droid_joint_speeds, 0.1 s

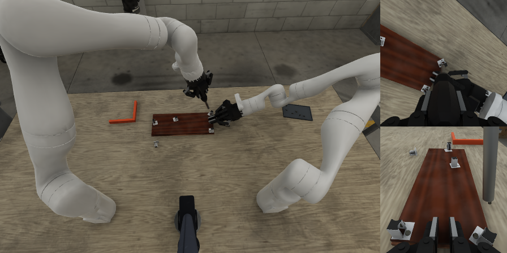R joints -44 74 -46 110 -26 31 134, 454 -152 36, -2 88 -47, 100 3 1, 13. L joints 36 27 -12 90 5 42 -80, 461 -82 231, 22 -28 -94, 47 -81 35, 28. Camera -90 -4 813, 55 -3 -84, -5 -100 0

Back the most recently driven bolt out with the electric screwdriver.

[-0.01, -0.09, -0.04, 0.03, -0.02, 0.03, -0.05, 0.85, -0.33, -0.15, -0.31, 0.21, -0.03, -0.11, 0.82, 1.00]
